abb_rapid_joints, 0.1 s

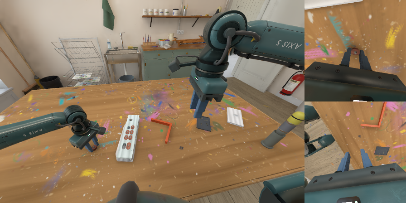R joints 120 54 -93 122 -64 99 -9, 342 -198 1043, 1 1 -100, 98 -20 1, 33. L joints 77 48 -93 102 -101 80 -66, 448 214 780, -1 0 -100, -85 52 1, 25. Torso joints 324. Base. Camera 115 -16 1266, 79 -15 -60, -18 -98 0
T_ROB_R: MoveAbsJ [119.8,54.5,-92.5,122.3,-63.7,98.6,-9.2], vmax, fine, tool0;
T_ROB_R: g_MoveTo 32.7;
T_ROB_L: MoveAbsJ [76.7,47.5,-92.8,101.9,-101.4,79.7,-66.1], vmax, fine, tool0;
T_ROB_L: g_MoveTo 24.8;
Set_torso [323.5];
Set_base [0.0,0.0,0.0];

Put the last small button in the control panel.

T_ROB_L: MoveAbsJ [77.1,47.6,-92.5,102.2,-101.1,80.2,-66.0], vmax, fine, tool0;
T_ROB_L: g_MoveTo 0.0;
Set_base [-0.1,0.1,0.0];
